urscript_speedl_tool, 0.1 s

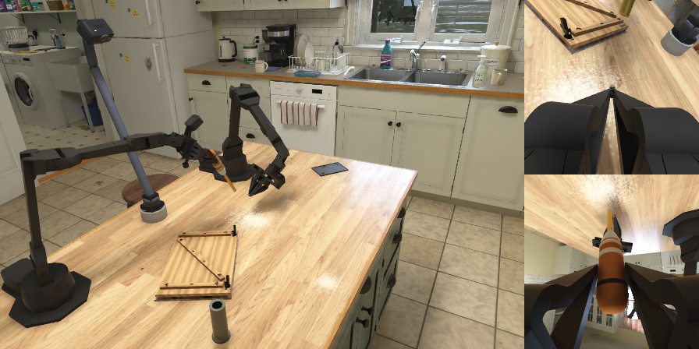R -192 509 1181, 68 57 46, -60 7 80, 31. L -75 699 1268, -66 64 -41, -66 -21 72, 2. Camera 784, -2 44 90, 100 5 0

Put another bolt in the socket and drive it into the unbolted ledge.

speedl(in_tool([0.000, 0.005, 0.011, 0.00, 0.00, 0.00]), a=5) # right
rq_move(152) # right
speedl(in_tool([0.125, 0.012, 0.068, -0.20, 0.21, -0.11]), a=5) # left
rq_move(251) # left
